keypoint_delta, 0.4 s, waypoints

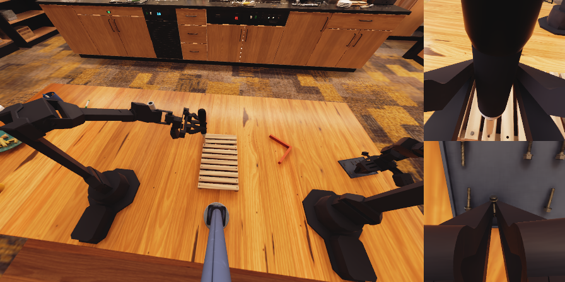R 704 640 279, 0 100 0, 97 1 23, 2. L -35 475 427, 95 31 0, 0 -1 -100, 30. Camera 659, 0 81 59, 100 0 0

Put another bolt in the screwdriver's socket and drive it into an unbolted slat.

R501467500505499502496499500 L500500500500500505500500496
